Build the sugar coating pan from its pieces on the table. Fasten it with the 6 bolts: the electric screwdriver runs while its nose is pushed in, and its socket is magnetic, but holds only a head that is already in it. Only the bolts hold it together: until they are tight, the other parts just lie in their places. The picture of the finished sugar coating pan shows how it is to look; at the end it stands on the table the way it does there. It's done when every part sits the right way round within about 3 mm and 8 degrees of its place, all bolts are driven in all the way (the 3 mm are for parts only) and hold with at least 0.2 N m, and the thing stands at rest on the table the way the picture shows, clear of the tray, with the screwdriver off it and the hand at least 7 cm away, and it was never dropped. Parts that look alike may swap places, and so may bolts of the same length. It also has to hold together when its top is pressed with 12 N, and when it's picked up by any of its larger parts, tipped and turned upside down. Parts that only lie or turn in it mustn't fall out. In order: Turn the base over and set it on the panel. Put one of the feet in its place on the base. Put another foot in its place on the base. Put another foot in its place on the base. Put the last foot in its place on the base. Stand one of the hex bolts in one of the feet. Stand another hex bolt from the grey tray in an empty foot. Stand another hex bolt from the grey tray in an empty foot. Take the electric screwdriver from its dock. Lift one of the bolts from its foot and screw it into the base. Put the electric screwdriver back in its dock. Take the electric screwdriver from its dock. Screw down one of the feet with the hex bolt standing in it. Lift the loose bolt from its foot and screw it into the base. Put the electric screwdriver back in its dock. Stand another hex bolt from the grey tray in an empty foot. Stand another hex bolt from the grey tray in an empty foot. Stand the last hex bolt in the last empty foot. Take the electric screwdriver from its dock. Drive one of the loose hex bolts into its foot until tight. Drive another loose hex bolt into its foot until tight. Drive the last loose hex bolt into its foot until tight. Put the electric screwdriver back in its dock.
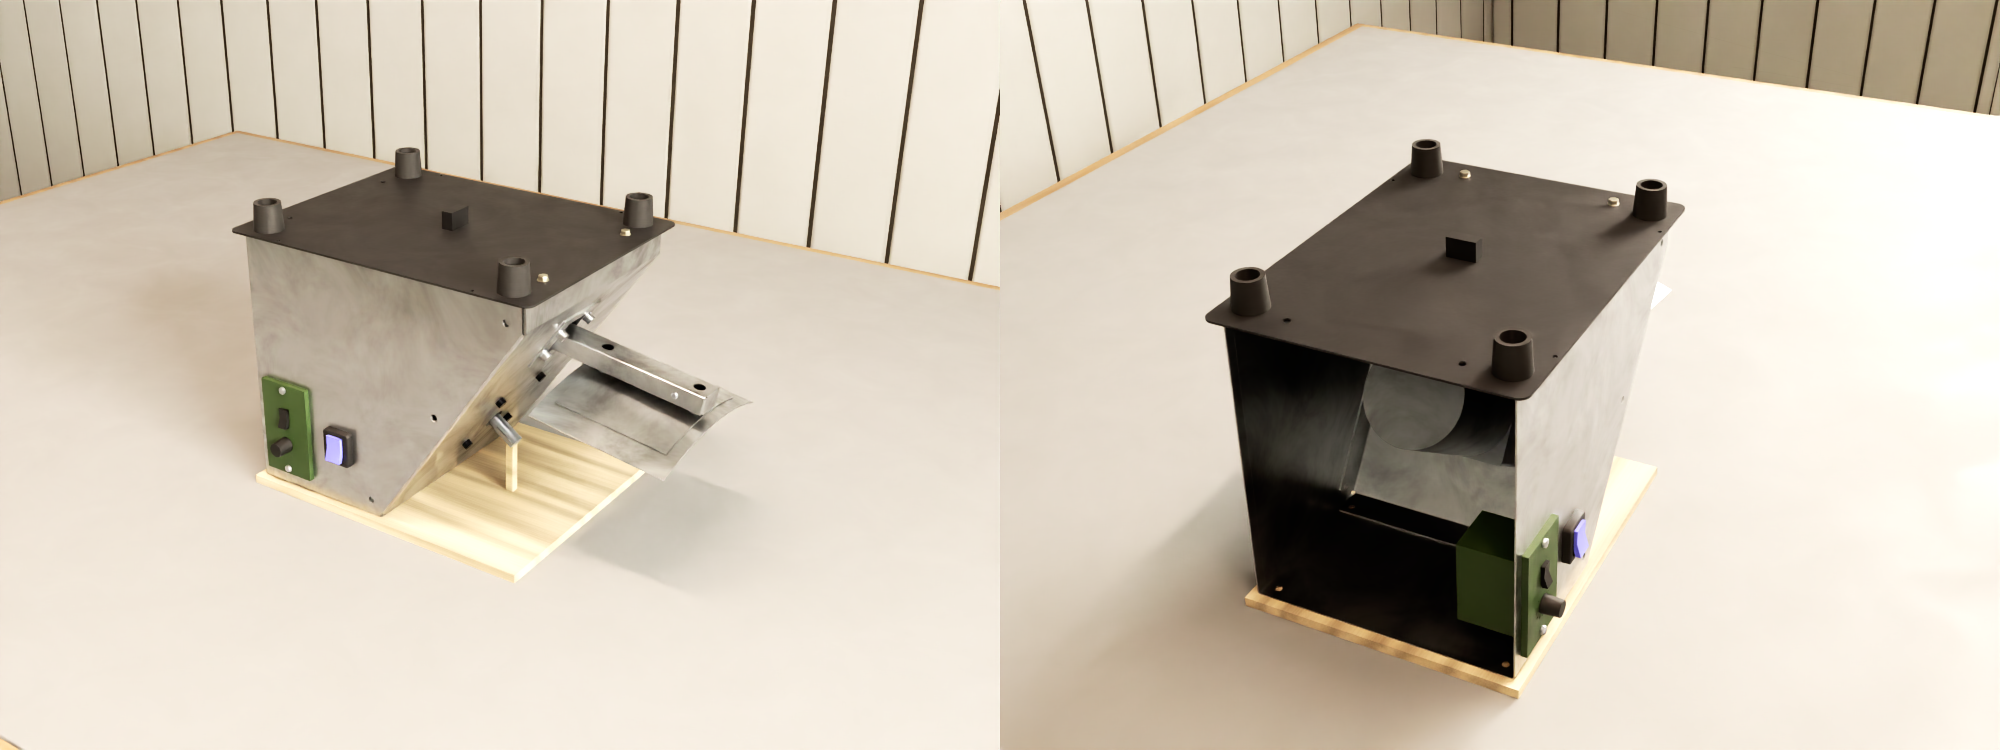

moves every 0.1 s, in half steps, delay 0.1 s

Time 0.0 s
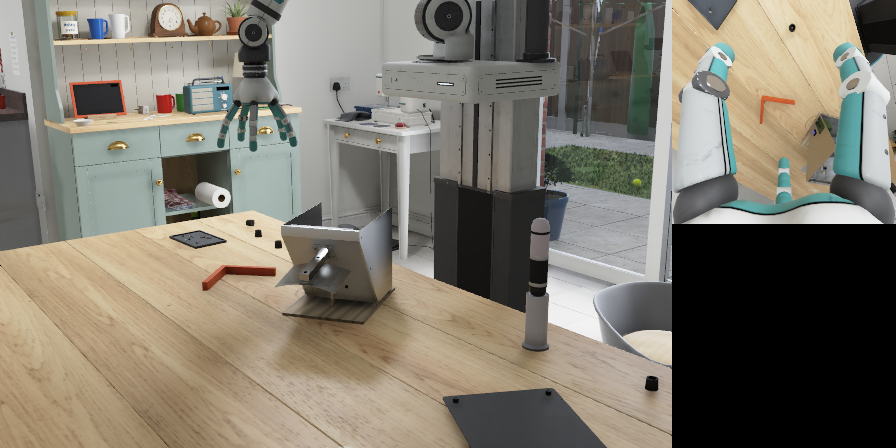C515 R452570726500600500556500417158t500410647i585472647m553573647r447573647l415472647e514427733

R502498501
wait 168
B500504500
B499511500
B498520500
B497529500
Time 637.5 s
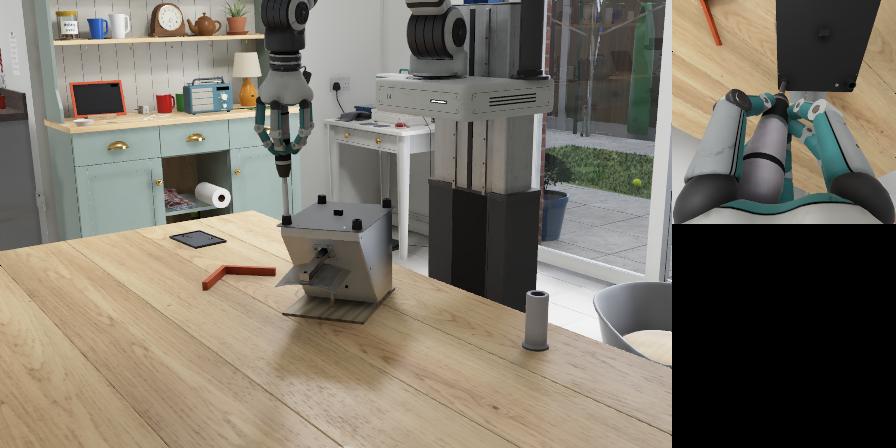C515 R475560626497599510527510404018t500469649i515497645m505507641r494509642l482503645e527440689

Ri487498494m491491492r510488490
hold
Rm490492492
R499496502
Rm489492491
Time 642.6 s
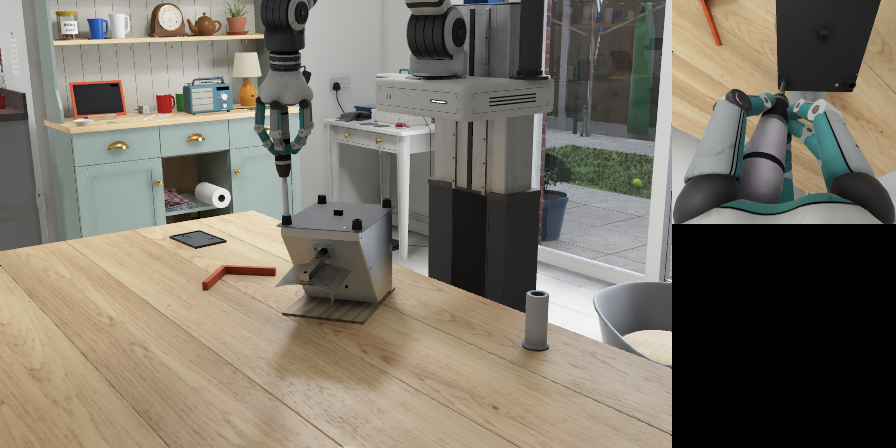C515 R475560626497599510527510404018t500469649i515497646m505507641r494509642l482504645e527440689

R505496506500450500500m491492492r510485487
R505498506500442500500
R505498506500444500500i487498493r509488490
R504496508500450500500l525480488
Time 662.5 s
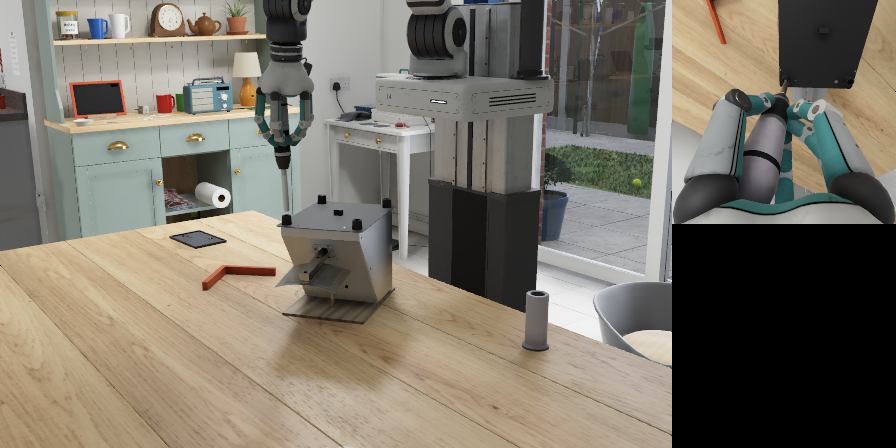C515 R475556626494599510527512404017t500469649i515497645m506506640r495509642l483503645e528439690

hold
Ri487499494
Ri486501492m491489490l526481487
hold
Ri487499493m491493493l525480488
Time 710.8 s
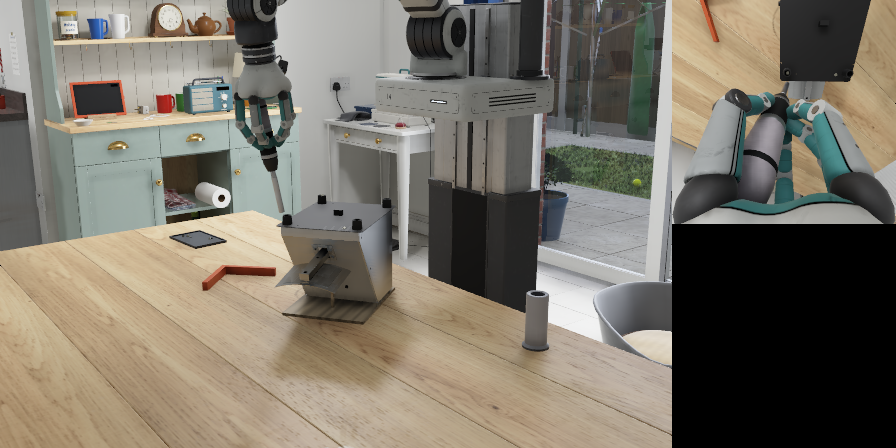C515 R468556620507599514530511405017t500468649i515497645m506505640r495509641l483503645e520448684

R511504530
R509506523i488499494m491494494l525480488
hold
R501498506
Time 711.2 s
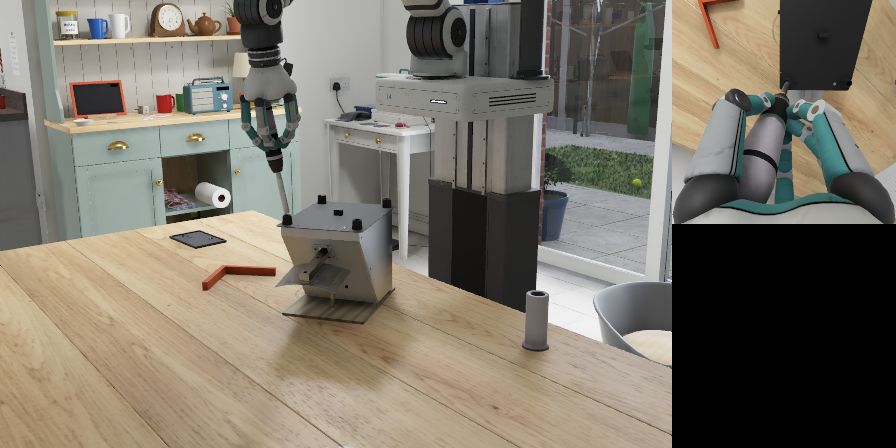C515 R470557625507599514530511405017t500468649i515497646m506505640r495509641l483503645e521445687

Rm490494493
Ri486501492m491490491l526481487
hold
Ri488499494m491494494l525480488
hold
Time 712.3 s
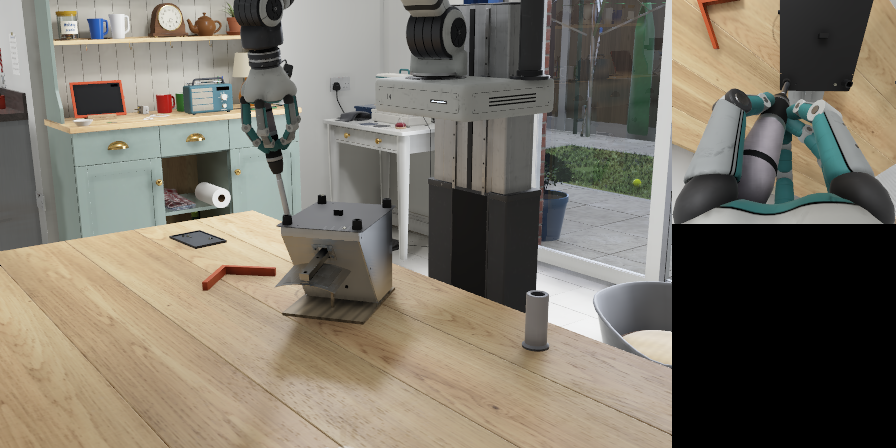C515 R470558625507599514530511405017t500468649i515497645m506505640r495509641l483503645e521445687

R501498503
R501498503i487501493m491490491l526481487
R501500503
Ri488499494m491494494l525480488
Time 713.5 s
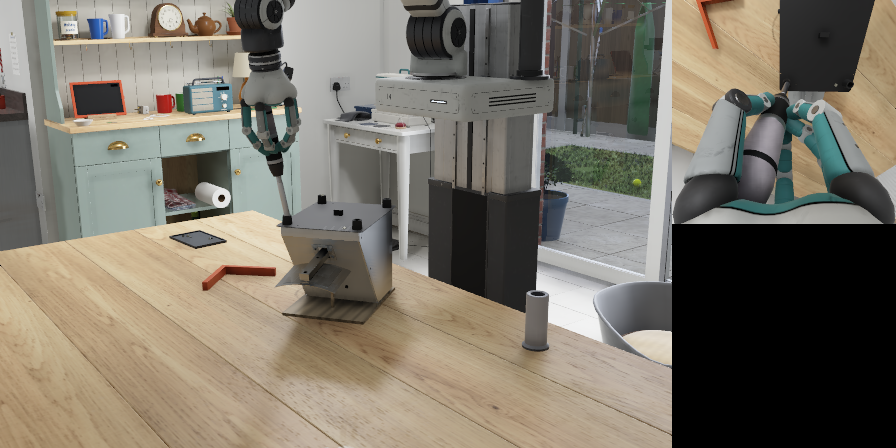C515 R470559625507599514530511405017t500468649i515497645m506505640r495509641l483503645e521445686

R507492505501500506500
R515488506499500512500i487501493m491490491l526481487
R524484507498500518500
R525484510495502521500i488499494m491494494l525480488
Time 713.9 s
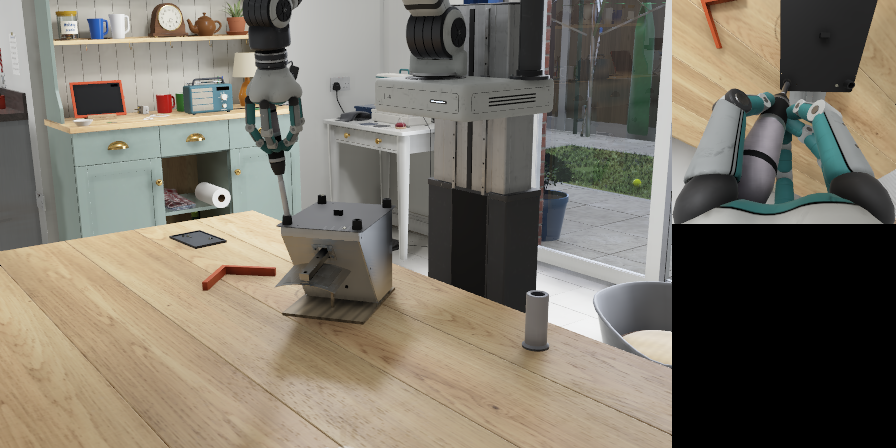C515 R472558626501599513529513405017t500468649i515497645m505505640r495509641l483503645e523444687

R522490507496502517500
R514496505499500509500
R508500503m490494493
hold
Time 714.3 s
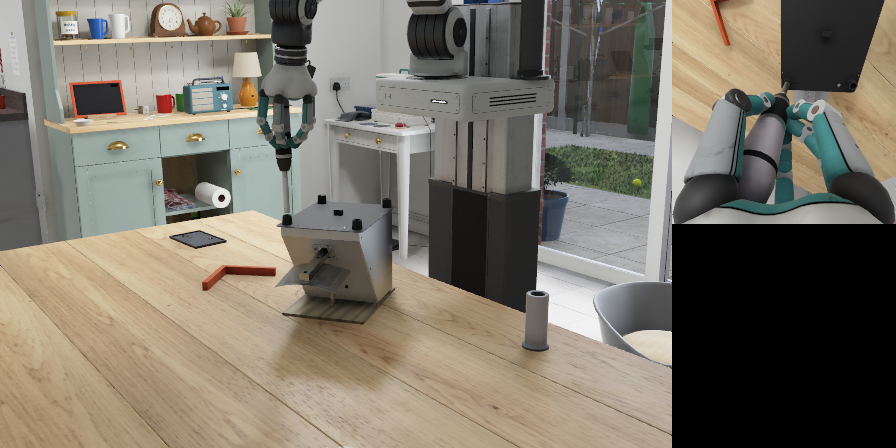C515 R476557626491599512527514405017t500468649i515497645m505505640r495509641l483503645e529439690

Ri487501493m491490491l526481487
hold
Ri488499494m491494494l525480488
hold
Rm490494493
hold
Ri487501493m491490491l526481487
R501496503
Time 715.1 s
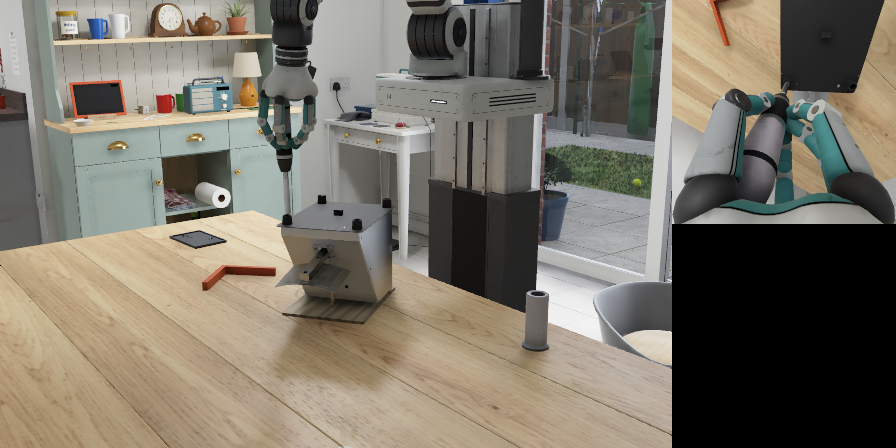C515 R476557626492599512527514405017t500468649i515497645m506505640r495509641l483503645e529439690

Ri488499494m491494494l525480488
R501498503
Rm490494493
R501498503
R501498503i487501493m491490491l526481487
hold
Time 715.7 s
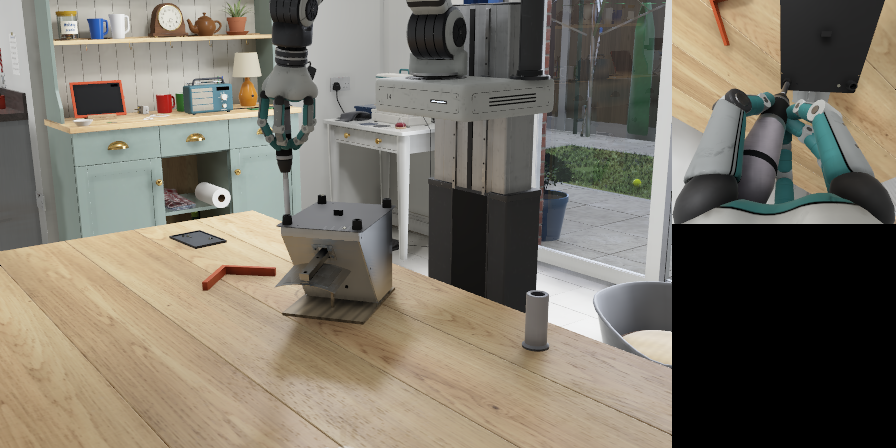C515 R476558626492599512527514405017t500468649i515497645m505505640r495509641l483503645e529439690

R502498504i488499494m491494494l525480488
R502498504
R501498503m490494493
R501498503
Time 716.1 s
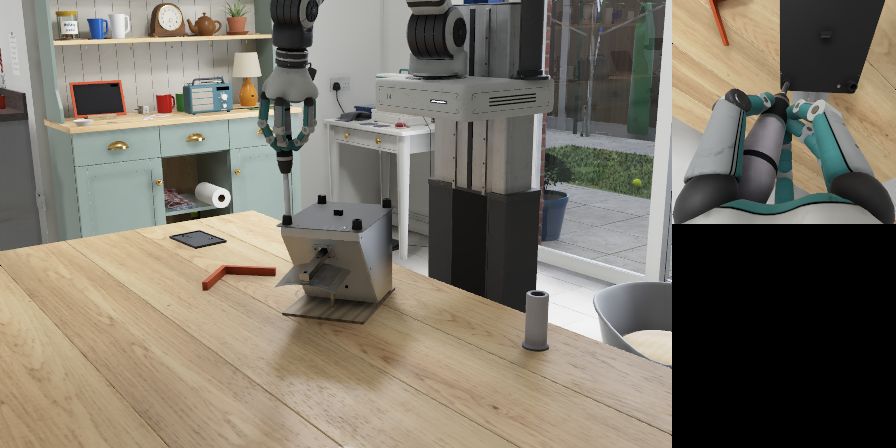C515 R476558626492599512527514405017t500468649i515497645m505505640r495509641l483503645e529439690

R501500503i487501493m491490491l526481487
hold
Ri488499494m491494494l525480488
hold
hold
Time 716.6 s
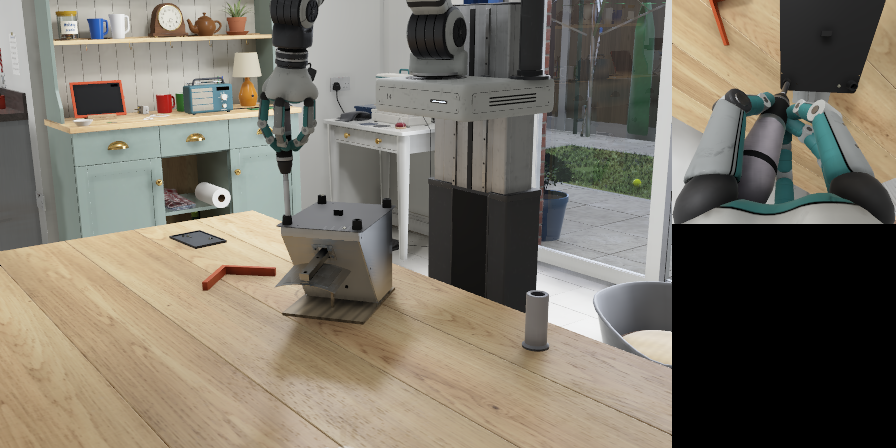C515 R476558626491599512527514405017t500468649i515497645m506505640r495509641l483503645e529439690

Rm490494493
hold
Ri487501493m491490491l526481487
hold
Ri488499494m491494494l525480488
R499494504
R499478504
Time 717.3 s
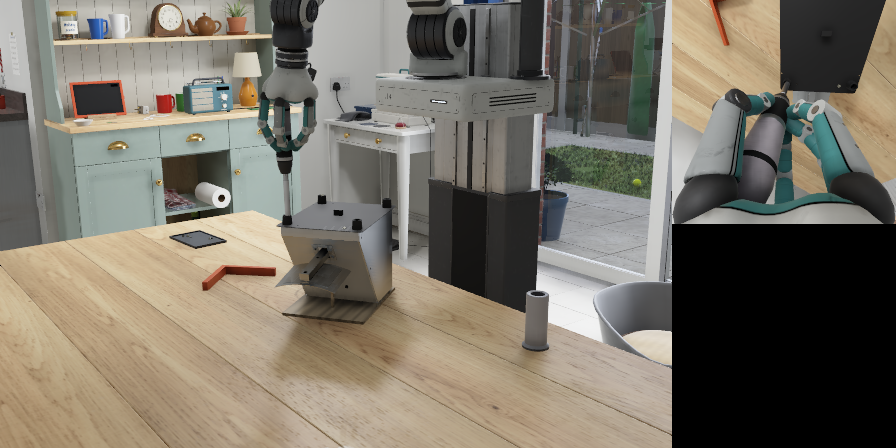C515 R476558626491599512527514405017t500468649i515497645m506505640r495509641l483503645e529439690

R500468500m490494493
R497476493499500502500i487501493m491490491l526481487
R493490488
R491496484i488499494m491494494l525480488
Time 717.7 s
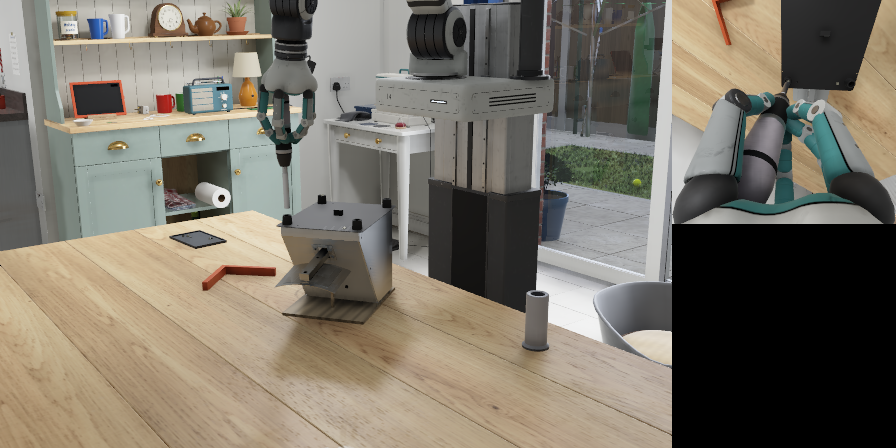C515 R476554626491599511527513405017t500468649i515497645m505505640r495509641l483503645e529438691

R491496484
R495496489
R498496496m490494493
R500494500
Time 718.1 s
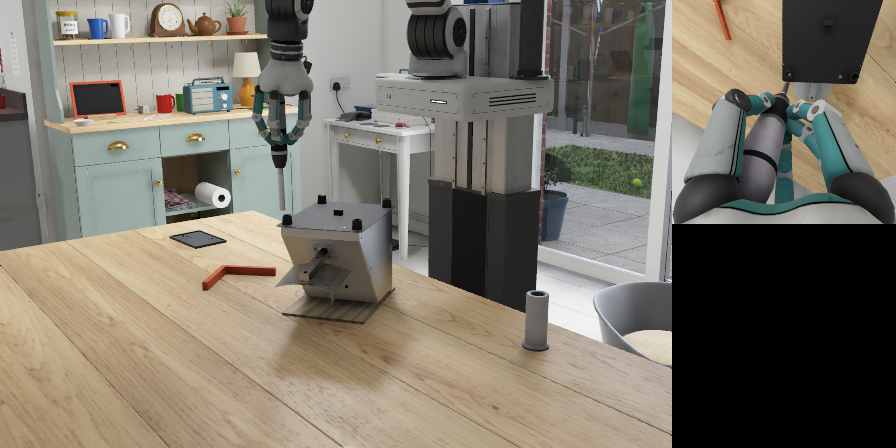C515 R474554622491599512527514405017t500468649i515497645m506505640r495509641l483503645e528440688

Ri487501493m491490491l526481487
hold
Ri488499494m491494494l525480488
hold
R501496503
Rm490494493
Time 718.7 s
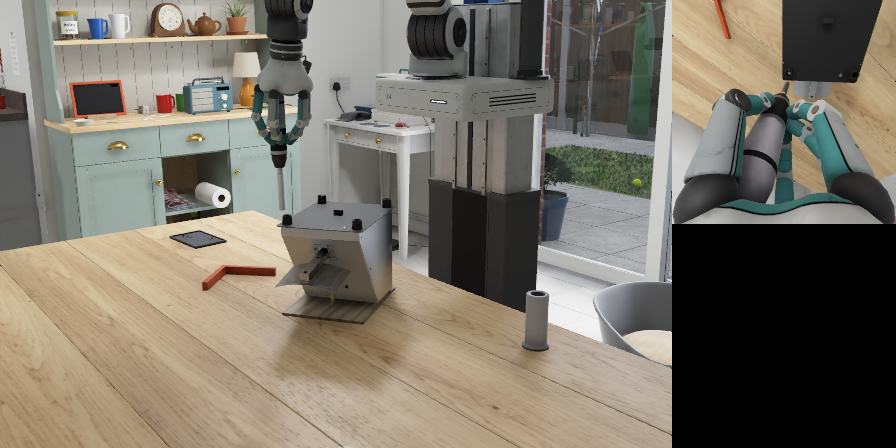C515 R474554621491599512527514405017t500468649i515497645m506505640r495509641l483503645e528440688

hold
Ri487501493m491490491l526481487
hold
Ri488499494m491494494l525480488
hold
hold
Rm490494493
hold
Ri487501493m491490491l526481487
hold
Ri488499494m491494494l525480488
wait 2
Rm490494493
hold
Ri487501493m491490491l526481487
hold
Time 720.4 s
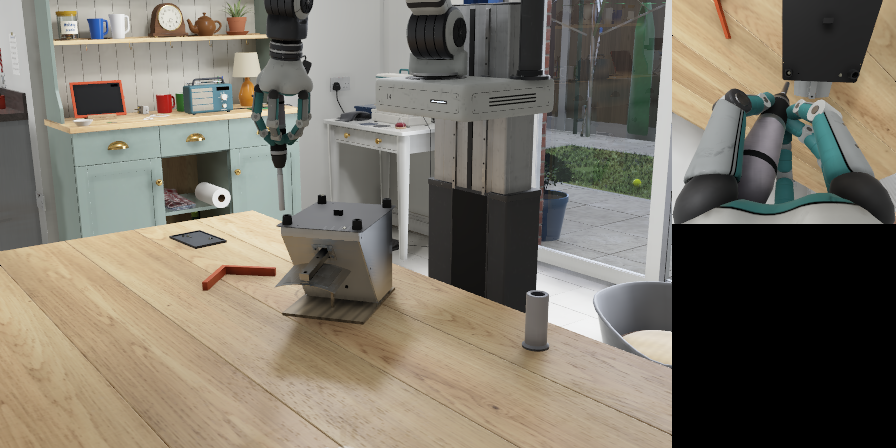C515 R474554621491599512527514405017t500468649i515497645m506505640r495509641l483503645e528440688

Ri488499494m491494494l525480488
hold
hold
Rm490494493
hold
Ri487501493m491490491l526481487
hold
Ri488499494m491494494l525480488
hold
hold
Rm490494493
hold
Ri487501493m491490491l526481487
hold
Ri488499494m491494494l525480488
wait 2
Rm490494493
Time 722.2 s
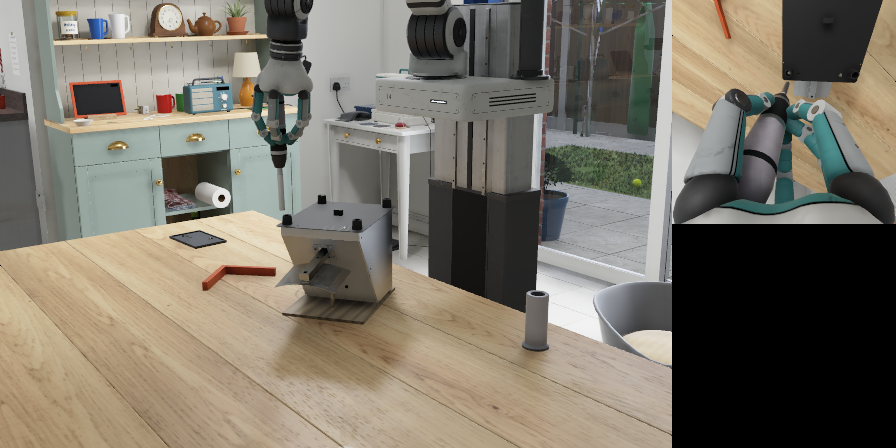C515 R474554621491599512527514405017t500468649i515497645m505505640r495509641l483503645e528440688

hold
Ri487501493m491490491l526481487
hold
Ri488499494m491494494l525480488
hold
hold
Rm490494493
hold
Ri487501493m491490491l526481487
hold
Ri488499494m491494494l525480488
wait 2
Rm490494493
hold
Ri487501493m491490491l526481487
hold
Ri488499494m491494494l525480488
hold
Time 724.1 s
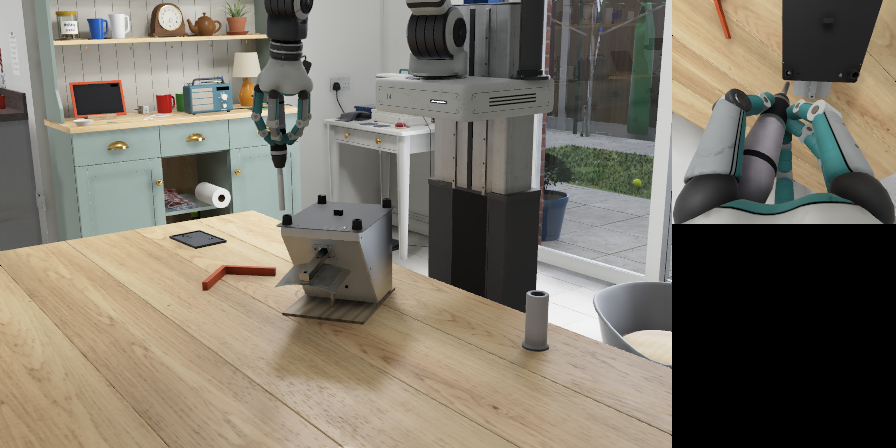C515 R474554621491599512527514405017t500468649i515497645m506505640r495509641l483503645e528440688

hold
Rm490494493
hold
Ri487501493m491490491l526481487
hold
Ri488499494m491494494l525480488
hold
hold
Rm490494493
hold
Ri487501493m491490491l526481487
hold
Ri488499494m491494494l525480488
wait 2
Rm490494493
hold
Ri487501493m491490491l526481487
hold
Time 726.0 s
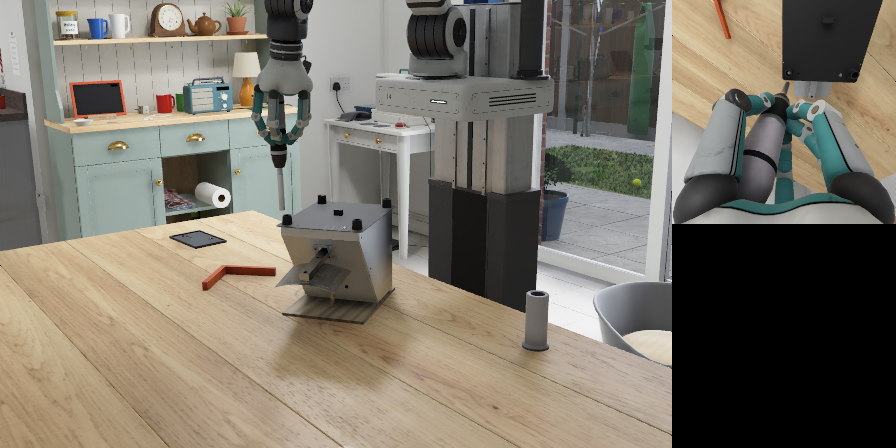C515 R474554621491599512527514405017t500468649i515497645m506505640r495509641l483503645e528440688

Ri488499494m491494494l525480488
hold
hold
Rm490494493
hold
Ri487501493m491490491l526481487
hold
Ri488499494m491494494l525480488
hold
hold
Rm490494493
hold
Ri487501493m491490491l526481487
hold
Ri488499494m491494494l525480488
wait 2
Rm490494493
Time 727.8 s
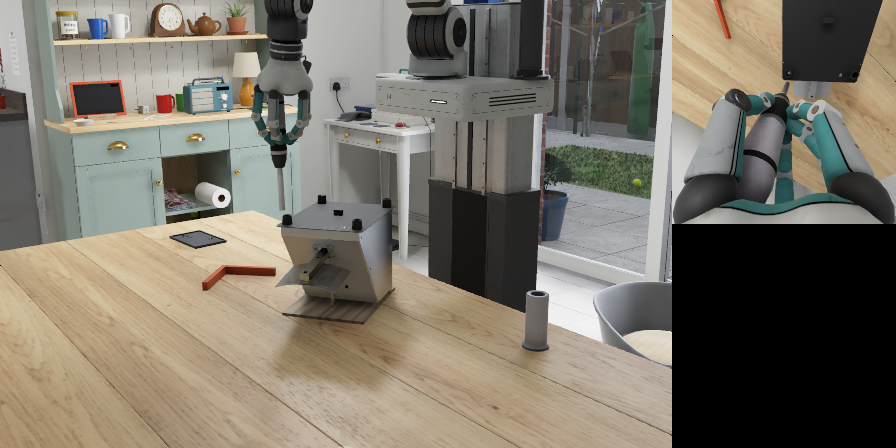C515 R474554621491599512527514405017t500468649i515497645m505505640r495509641l483503645e528440688

hold
Ri487501493m491490491l526481487
hold
Ri488499494m491494494l525480488
hold
hold
Rm490494493
hold
Ri487501493m491490491l526481487
hold
Ri488499494m491494494l525480488
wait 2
Rm490494493
hold
Ri487501493m491490491l526481487
hold
Ri488499494m491494494l525480488
hold
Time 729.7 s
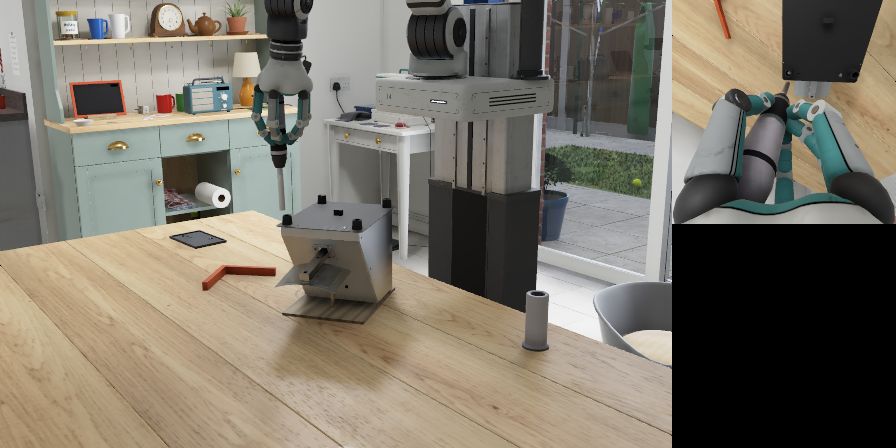C515 R474554621491599512527514405017t500468649i515497645m505505640r495509641l483503645e528440688

hold
Rm490494493
hold
R504488501i487501493m491490491l526481487
R517472497
R537466489500496500500i488499494m491494494l525480488
R563476482500492500500
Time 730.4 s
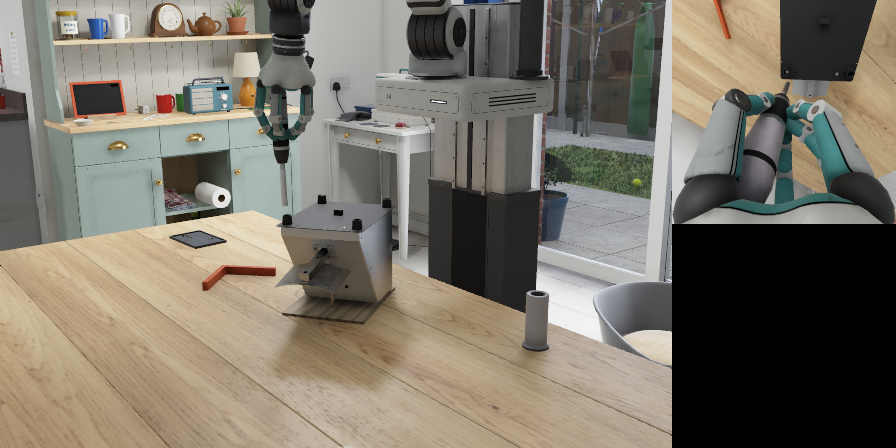C515 R476551620491599511527514405017t500468649i515497645m506505640r495509641l483503645e529440689

R581490478500490500500
R588494473500488500500m490494493
R590496472498486499500
R591498473498484499500i487501493m491490491l526481487
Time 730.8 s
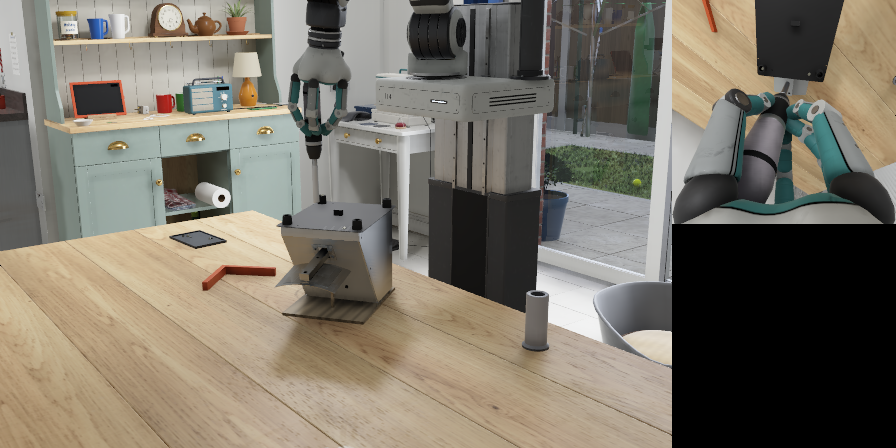C515 R493549614490599511535514407017t500468649i515497645m505505640r495509641l483503645e536437689

R591502473500482500500
R590508472501482498500i488499494m491494494l525480488
R588514470499482497500
R590514472498480499500
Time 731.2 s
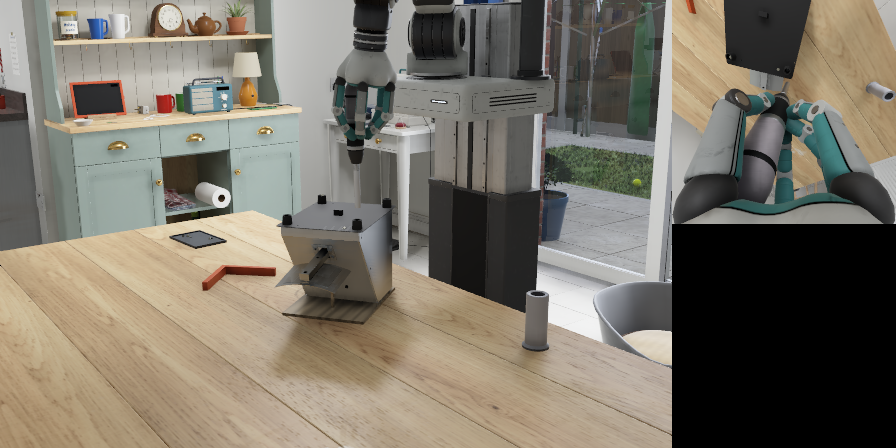C515 R513551608489599509547513413017t500468649i515497645m506505640r495509641l483503645e544436687

R590516474498480499500m490494493
R588518473500480500500m491494493
R587522472500480500500i487501493m491490491l526481487
R587524472498480499500
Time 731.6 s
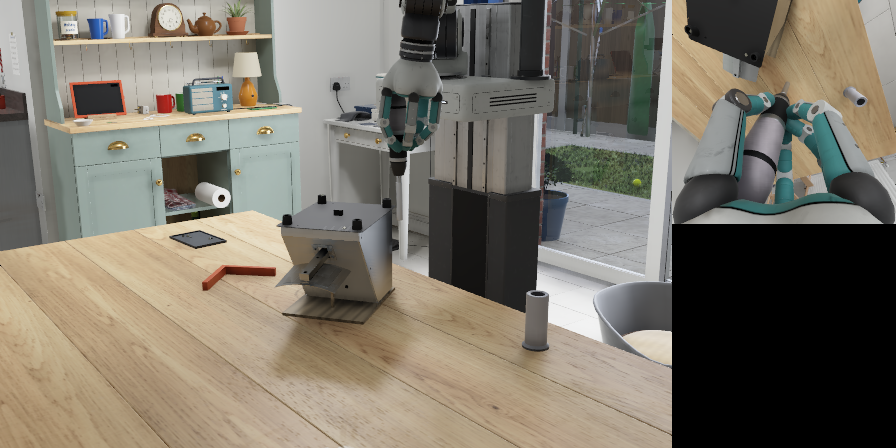C515 R532556601488599507560513421017t500468649i515497645m505505640r495509641l483503645e551438683

R587526475498480499500i488499494m491494494l525480488
R586528476500480500500
R585528475500480500500
R585530475499480502500m490494493
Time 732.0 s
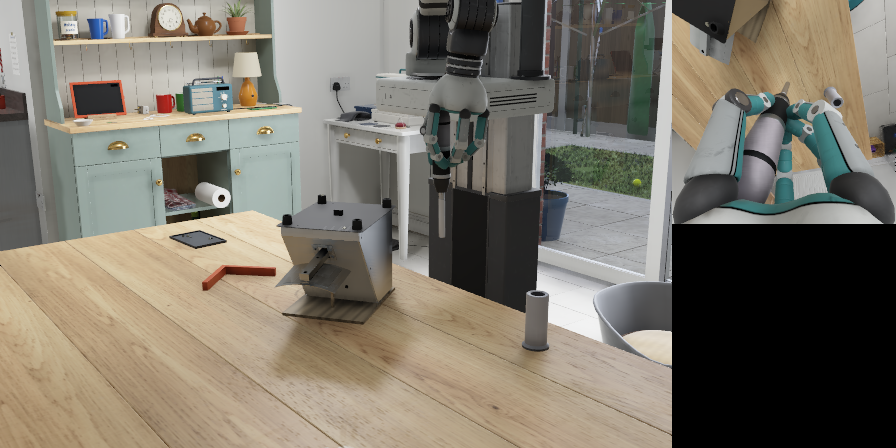C515 R551563595487599506571513431017t500468649i515497645m505505640r495509641l483503645e558442677

R586528474499480502500i487501493m491490491l526481487
R583526474500482500500
R581526473498484499500i488499494m491494494l525480488
R583528474498484499500
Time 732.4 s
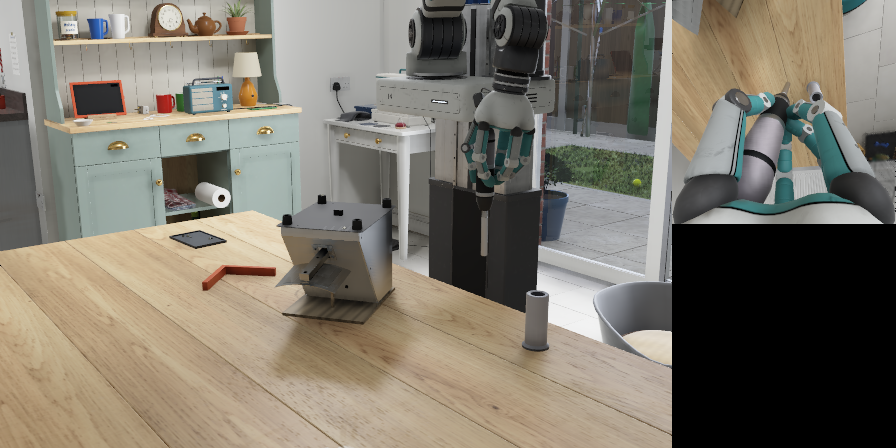C515 R569570588486599504580514442017t500468649i515497645m506505640r495509641l483503645e566449670

R583526474500486500500
R580526475500488500500i487501493m491490491l526481487
R568526479500492500500
R545524487497494501500i488499494m491494494l525480488
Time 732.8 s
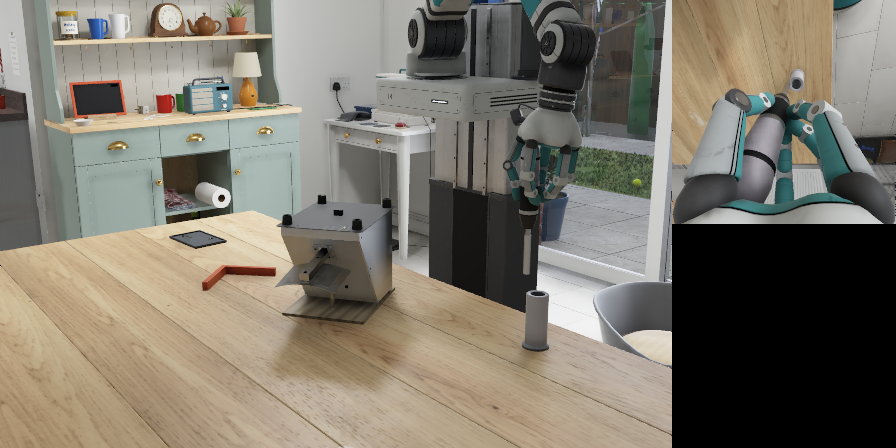C515 R586576582485599502585514450017t500468649i515497645m506505640r495509641l483503645e575457665

R524518497
R509508501m491494493
R502502501i487501493m491490491l526481487
R502500501
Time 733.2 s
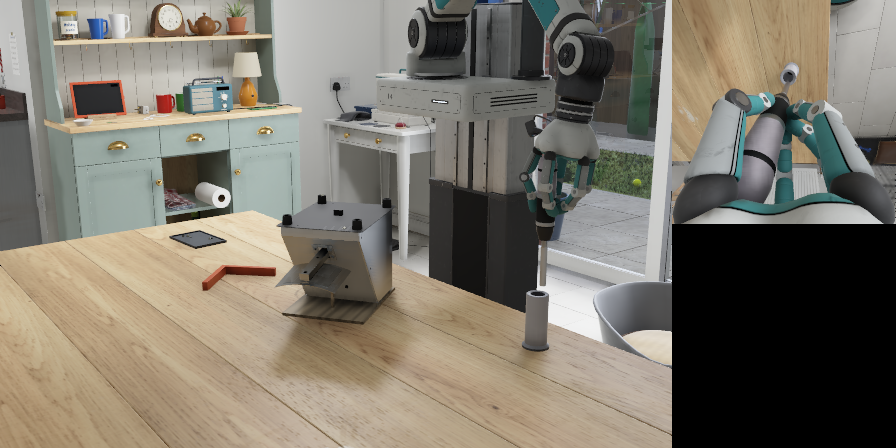C515 R591580580485599501586514451017t500468649i515497645m505505640r495509641l483503645e578462662

Ri488499494m491494494l525480488
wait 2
Ri487501493m491490491l526481487
hold
Ri488499494m491494494l525480488
hold
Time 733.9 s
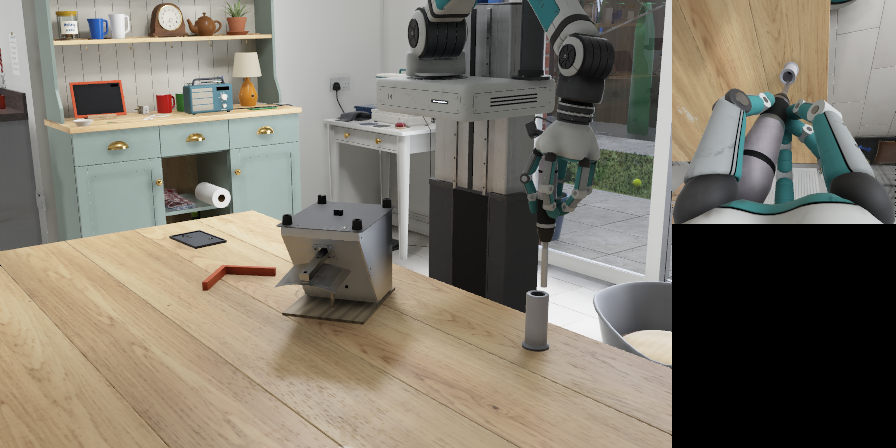C515 R591581580485599501586514451017t500468649i515497645m505505640r495509641l483503645e579462662

Rm491494493
Rm490494493
Ri487501493m491490491l526481487
hold
Ri488500494m491494494l525480488
hold
Ri488499494m491494493
Rm490494493
Ri487501493m491490491l526481487
hold
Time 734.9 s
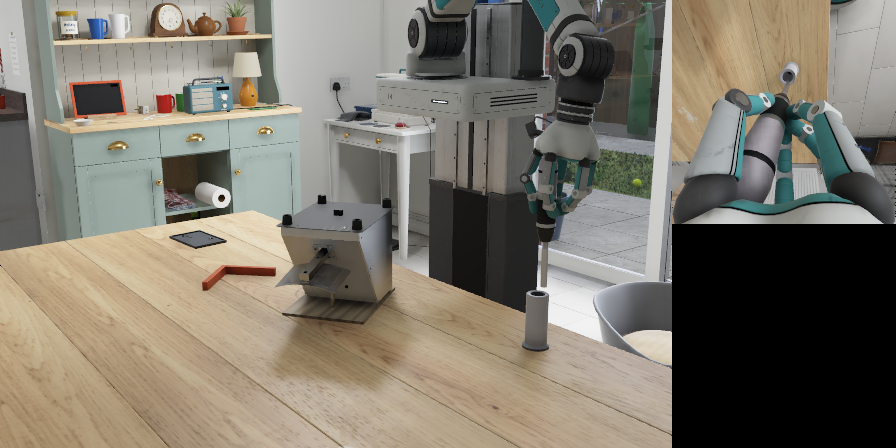C515 R591581580485599501586514451017t500468649i515497645m505505640r495509641l483503645e579462662

Ri488500494m491494494l525480488
hold
Rm490494493
Ri488499494
Ri487501493m491490491l526481487
hold
Ri488500494m491494494l525480488
hold
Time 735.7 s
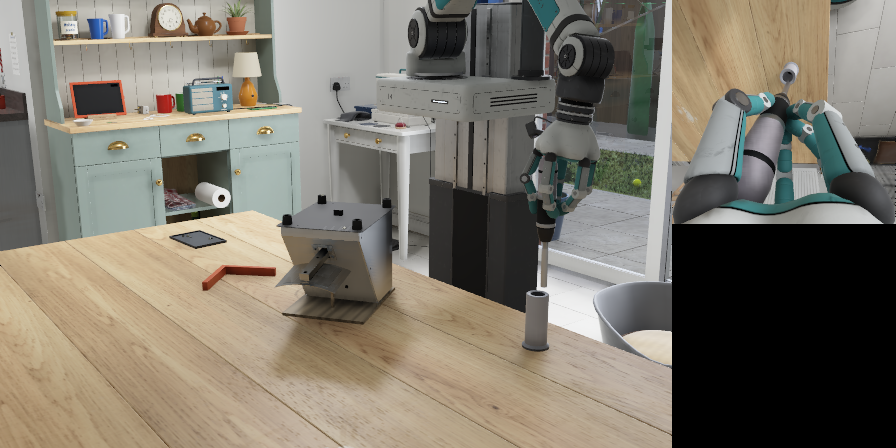C515 R591581580485599501586514451017t500468649i515497645m506505640r495509641l483503645e579462662

Rm490494493
hold
Ri487501493m491490491l525481487
hold
Ri488500494m491494494l525480488
hold
Rm490494493
hold
Ri487501493m491490491l525481487
hold
Ri488500494m491494494l525480488
hold
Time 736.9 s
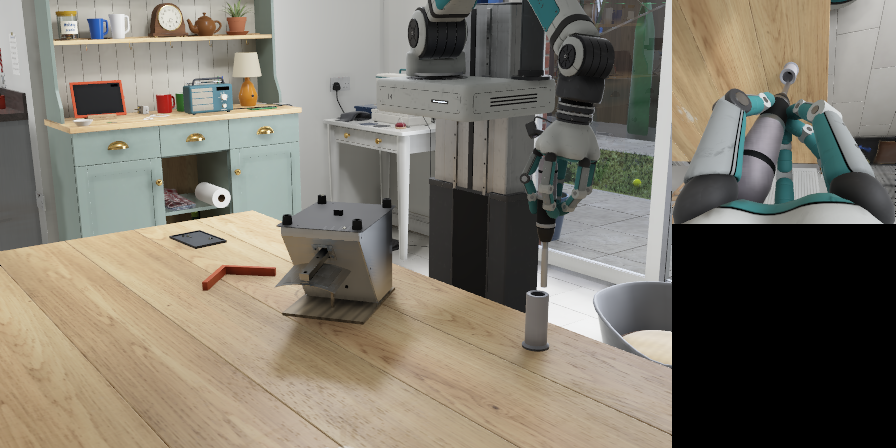C515 R591581580485599501586514451017t500468649i515497645m506505640r495509641l483503645e579462662

R498502506m490494493
R493514514499500502500
R489528519i487501493m491490491l525480487
R495540514499500502500
R499546509i488500494m491494494
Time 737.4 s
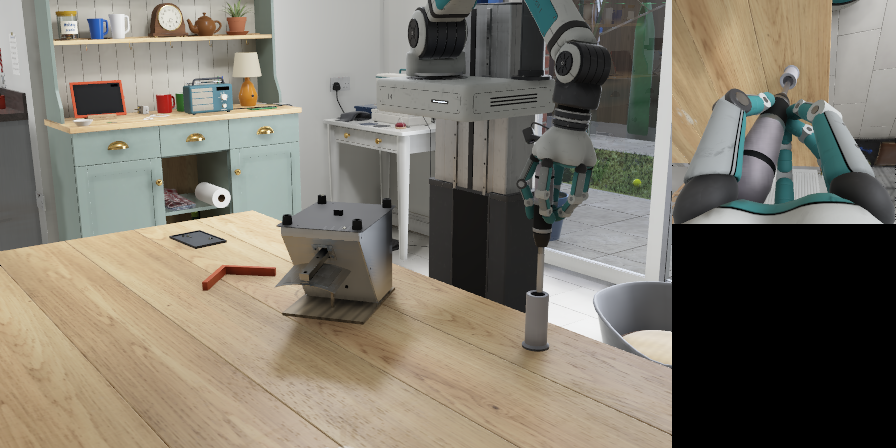C515 R590585582484599501586514451017t500468649i515497645m505505640r495509641l483503645e578462662

R501546503
R499546502m490494493
R499546502
R501542503i488499494
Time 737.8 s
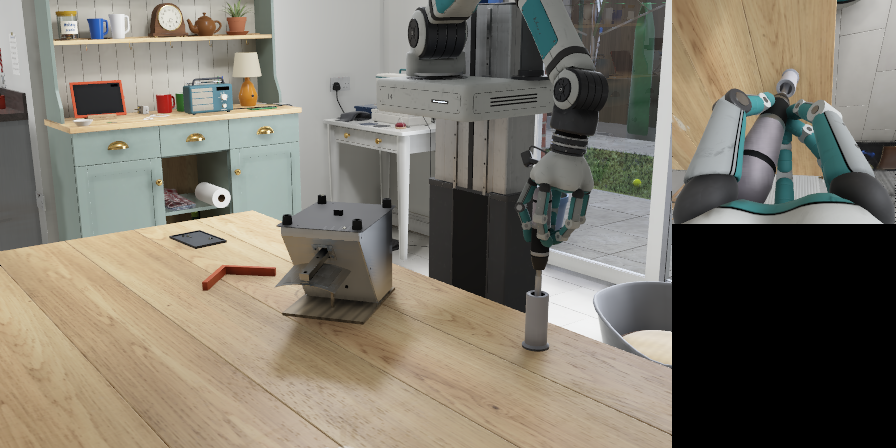C515 R590596583484599501586514451017t500468649i515497646m505505640r495509641l483503645e579468659

R501536503i487501493m491490491
R501528503
R501518503i488500494m491494494l524480488
R501510503m491494493
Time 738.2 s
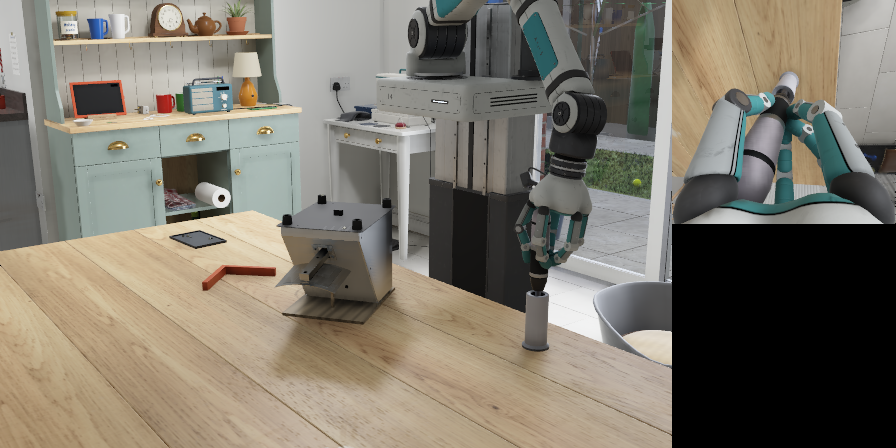C515 R590605583484599501586514451017t500468649i515497645m506505640r495509641l483503645e580474656

R499506502m490494493
R499504502
Rl525480488
Ri487501493m491490491l525480487
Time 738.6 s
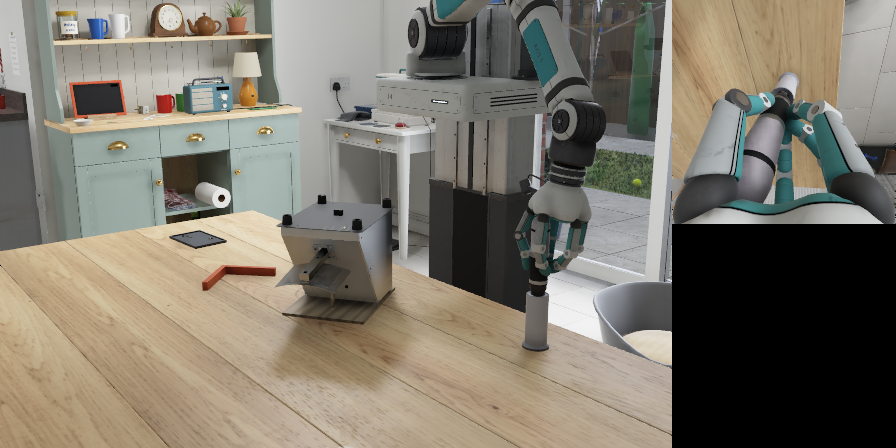C515 R590607582484599501586514451017t500468649i515497645m505505640r495509641l483503645e580476655

hold
Ri488500494m491494494l524480488
hold
Rm490494493
hold
Ri487501493m491490491l525480487
hold
R501498503i488500494m491494494l524480488
R501500503m491494493
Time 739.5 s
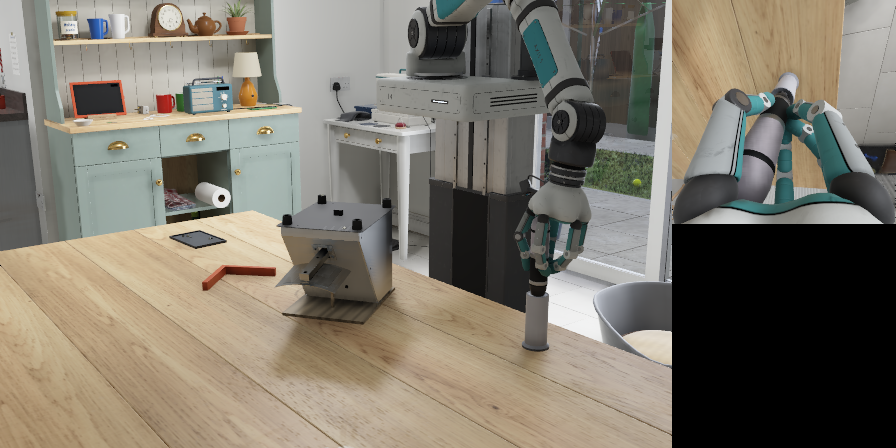C515 R590607582484599501586514451017t500468649i515497645m506505640r495509641l483503645e580476655

R501502503t500519492i494500497m495497497r505493495l514493494
Rt500499500i499500500m500499500r500499500l501500500
Ri501500500m501500500r500501500l499500500
Rm500501500r499501500
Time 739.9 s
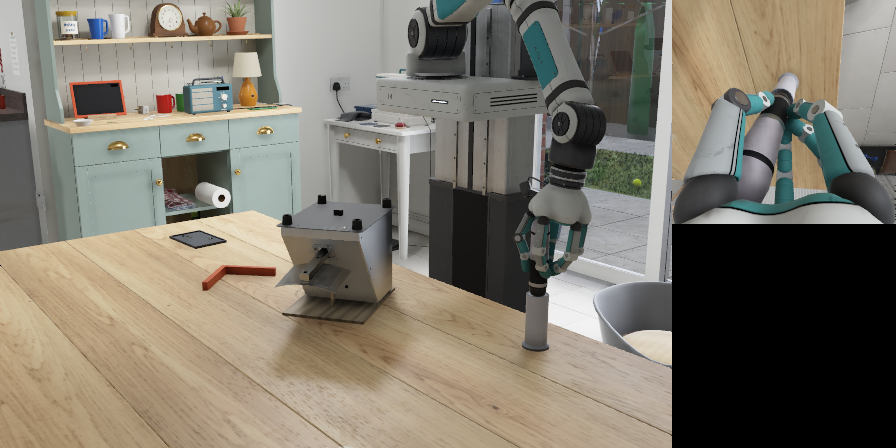C515 R590608583484599501586514451019t500466650i516497646m506505640r495509642l482504645e580477655

Rt500501499i501500499l500499499
Rt500500499m500502500r500501499l499498499
Rt500497499i504498500m503505501r497504500l496496500
Rt500496498i511495501m509514504r492511503l487492501
Rt500495497i515494501m512518505r488515504l482489501
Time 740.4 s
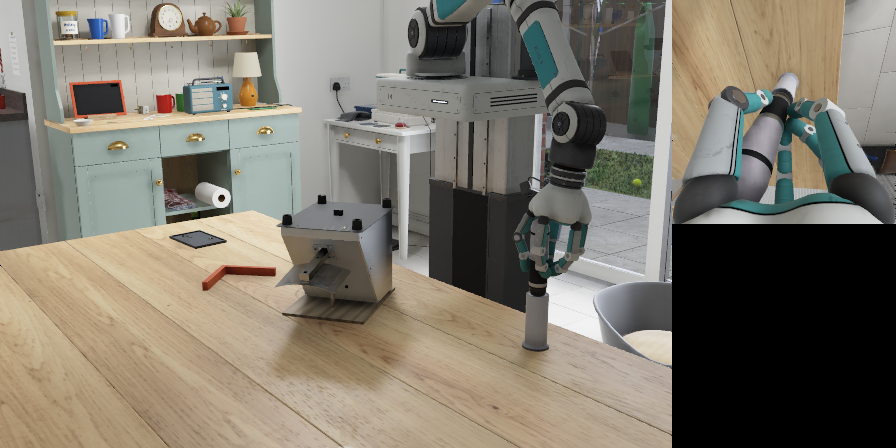C515 R590608582484599501586514451023t500464649i518496646m507507640r493511642l480503644e580476655

Rt500497498i514494501m511517505r489514504l485487501
Rt500500499m507512503r492510502l494491501
Rt500503500m504507502l500496501
Rt500504500
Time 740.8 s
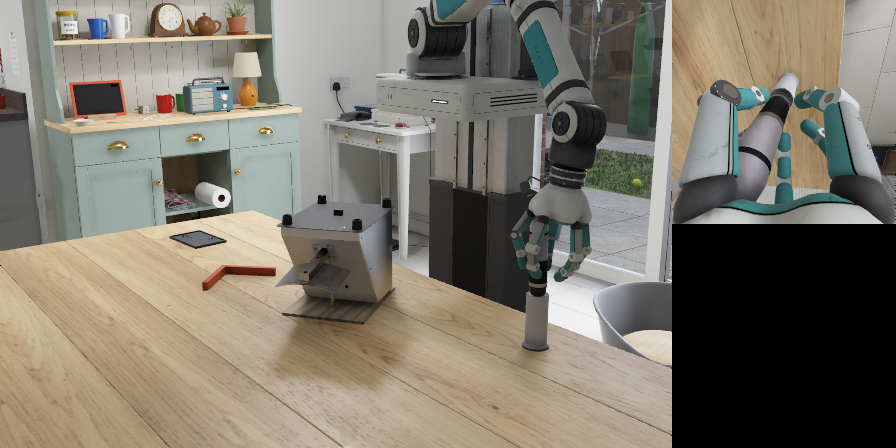C515 R590608582484599501586514451053t500460647i532490647m519525646r481526646l464490646e580476655

hold
hold
hold
Rr499500500
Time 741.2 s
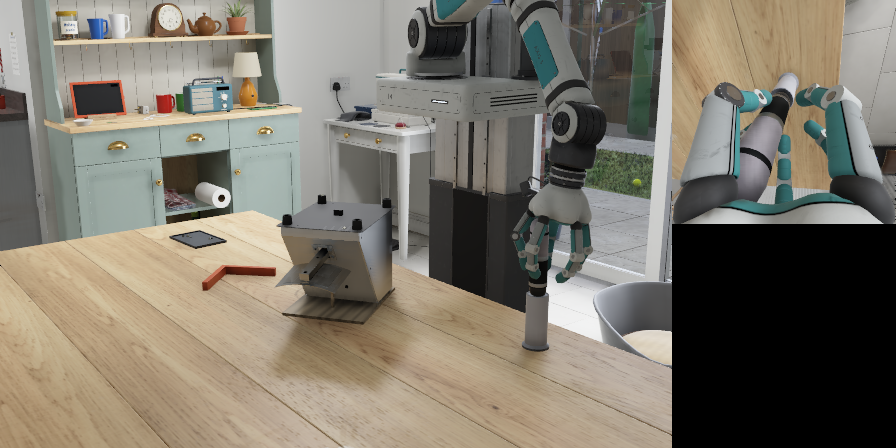C515 R590608583484599501586514451056t500463647i534489647m521528647r479529646l466489647e580476655

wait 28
Rm500501500
R499486502t500497500i504499500m503504500r498503500l496498500
R498466503t500493500i507497500m504506500r496506500l493497500
R495440504t500494500
R493418503
